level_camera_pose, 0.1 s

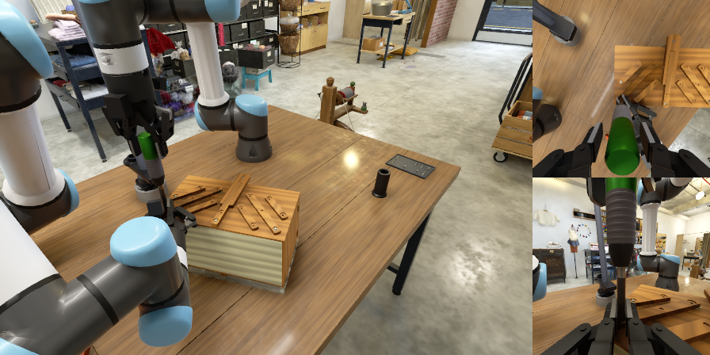R -236 429 512, -27 0 96, 96 0 27, 9. L -241 280 525, 0 100 1, 97 0 -25, 50. Camera 619, -1 57 82, 100 3 0
R441607378473500596596500527009 L440570381500600501597500475050

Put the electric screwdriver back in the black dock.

R441607378473500596596500527005
